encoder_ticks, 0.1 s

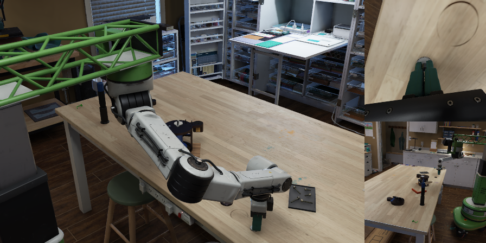R joints 113 82 -112 101 -102 70 -131, 527 -367 15, 0 0 -100, 84 55 0, 7. Torso joints 381. Base. Camera -340 -873 896, 64 63 -44, 69 -72 -2
3333,2986,773,3195,885,2845,552,7,381,0,0,2048

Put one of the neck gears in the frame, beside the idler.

3334,2985,772,3194,885,2844,550,4,381,0,0,2048
